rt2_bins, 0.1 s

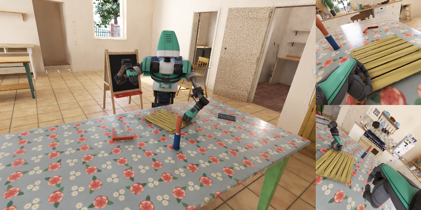R 552 -241 1009, 21 15 -97, 79 55 25, 1, tips 18 35 106, 18 59 108, 6 44 74, -10 40 66, -21 39 59. L 644 172 778, -25 -32 -91, -78 63 0, 0, tips 18 -40 105, 19 -53 107, 7 -45 63, -10 -43 56, -22 -42 51. Base. Camera 1931 0 1424, -92 -3 -38, -6 100 6

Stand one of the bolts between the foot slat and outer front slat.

0 128 128 128 128 128 128 251 128 128 128 128 128 128 128 128 128 128 128 128 128 128 128 127 128 127 128 128 128 254 128 128 128 128 128 128 128 128 128 128 128 128 128 128 128 128 128 128
